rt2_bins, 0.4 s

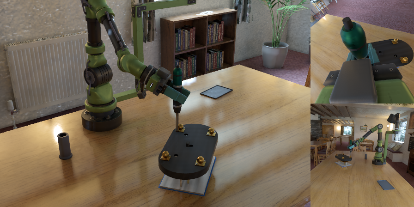R 415 102 235, 72 52 -45, 59 -81 0, 35. Camera 1268 -612 718, -74 52 -42, 58 81 -2

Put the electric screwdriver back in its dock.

0 128 128 133 128 128 128 255
